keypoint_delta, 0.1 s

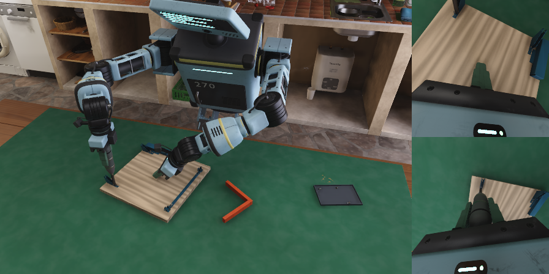R -355 739 855, -3 100 1, 9 0 100, 35. L -199 859 898, -65 74 18, 28 1 96, 0. Base. Camera 889, -1 60 80, 100 1 0

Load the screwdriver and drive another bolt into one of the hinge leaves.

R500504499500500510500500490 L500503500503500504500500496 B500500500
